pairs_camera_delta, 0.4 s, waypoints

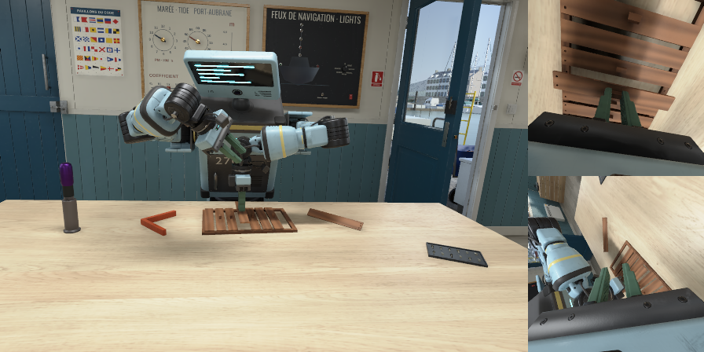R -70 -60 933, 62 57 54, -31 81 -50, 24. L -78 107 1172, -3 97 23, 16 24 -96, 17. Base. Camera 1194, 4 -97 -23

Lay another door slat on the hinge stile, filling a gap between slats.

R: position x=+0 y=-1 z=+0 rotation rx=+0.0 ry=-0.1 rz=+0.0 | L: position x=-1 y=+21 z=+5 rotation rx=-0.3 ry=+0.0 rz=+0.4 grip=-17 | base forward=+0 left=+0 turn_left=+0.0
